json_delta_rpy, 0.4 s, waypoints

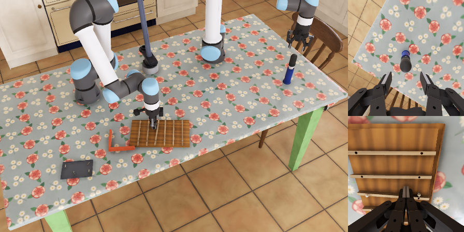R 475 -174 800, 0 0 -100, -90 43 0, 0. L 469 691 1017, 3 -4 -100, -79 -61 0, 61. Camera 1603 -565 2151, -62 28 -73, 42 91 -1

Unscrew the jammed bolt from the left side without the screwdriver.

{"right": {"position": {"x": 2.6, "y": 5.8, "z": -2.3}, "rotation": {"roll": 0.0, "pitch": -0.1, "yaw": 0.0}}, "left": {"rotation": {"roll": 0.3, "pitch": 0.0, "yaw": 0.0}}}
